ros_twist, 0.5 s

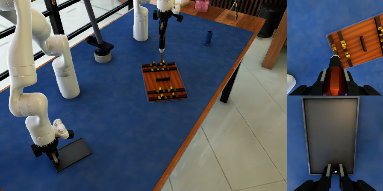R 314 -653 788, 0 0 -100, 93 -37 0, 14. L 334 129 970, -1 1 -100, 34 -94 -1, 30. Camera 875 -877 1617, -40 60 -70, 83 55 0

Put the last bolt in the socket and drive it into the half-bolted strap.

right_twist: {linear: {x: 0.000, y: 0.000, z: -0.002}, angular: {x: 0.00, y: 0.00, z: 0.00}}
right_gripper: {position: 0.014}
left_twist: {linear: {x: -0.001, y: 0.002, z: -0.005}, angular: {x: 0.00, y: 0.00, z: 0.00}}
left_gripper: {position: 0.000}
